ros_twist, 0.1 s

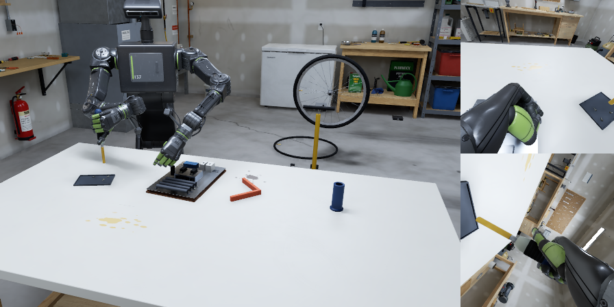R 582 -175 982, 2 -97 -25, 100 4 -4, 0, tips 65 96 78, 21 30 71, 5 29 61, -11 28 56, -27 37 70. L 638 96 857, -17 -62 -77, -98 15 10, 0, tips 21 -44 80, 17 -47 124, 6 -44 74, -10 -40 66, -22 -38 60. Base. Camera 2142 323 1476, -93 4 -36, 4 100 0

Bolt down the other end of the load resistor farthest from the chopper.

right_twist: {linear: {x: 0.018, y: -0.017, z: -0.120}, angular: {x: 0.00, y: 0.00, z: 0.00}}
right_gripper: {position: 0.000}
right_thumb: {thumb_x: 0.000, thumb_y: 0.000, thumb_z: 0.000}
right_index: {index_x: 0.000, index_y: 0.000, index_z: 0.000}
right_middle: {middle_x: 0.000, middle_y: 0.000, middle_z: 0.000}
right_ring: {ring_x: 0.000, ring_y: 0.000, ring_z: 0.000}
right_little: {little_x: 0.000, little_y: 0.000, little_z: 0.000}
left_twist: {linear: {x: 0.000, y: 0.000, z: 0.000}, angular: {x: 0.00, y: 0.00, z: 0.00}}
left_gripper: {position: 0.000}
left_thumb: {thumb_x: 0.000, thumb_y: 0.000, thumb_z: 0.000}
left_index: {index_x: 0.000, index_y: 0.000, index_z: 0.000}
left_middle: {middle_x: 0.000, middle_y: 0.000, middle_z: 0.000}
left_ring: {ring_x: 0.000, ring_y: 0.000, ring_z: 0.000}
left_little: {little_x: 0.000, little_y: 0.000, little_z: 0.000}
cmd_vel: {linear: {x: 0.000, y: 0.000}, angular: {z: 0.00}}
